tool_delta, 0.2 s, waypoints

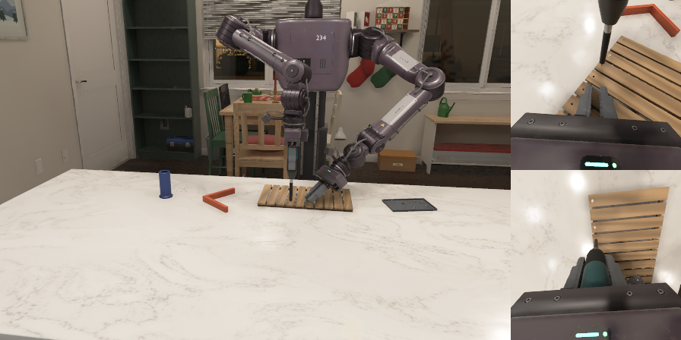R 118 362 1221, 0 100 0, 16 0 99, 33. L 182 484 1238, -73 63 -28, -35 0 94, 12. Base. Camera 1273, 0 30 95, 100 0 0

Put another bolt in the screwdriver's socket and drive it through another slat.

R499500501500500500467 L495501502500499500500 B500500500
